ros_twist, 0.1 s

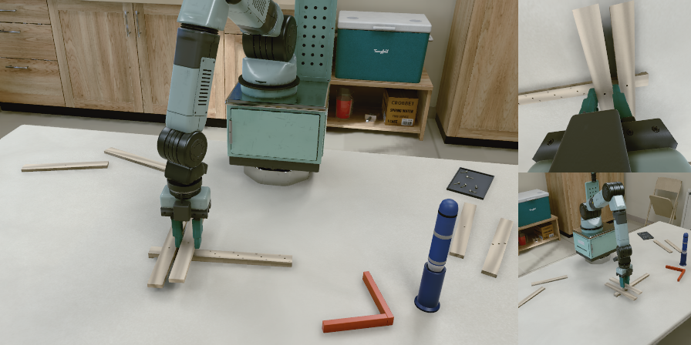R 437 -135 45, 0 0 -100, 9 -100 0, 30. Camera 1276 150 682, -87 -14 -47, -16 99 1

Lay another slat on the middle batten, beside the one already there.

twist: {linear: {x: 0.002, y: 0.012, z: -0.034}, angular: {x: 0.00, y: 0.00, z: 0.00}}
gripper: {position: 0.020}
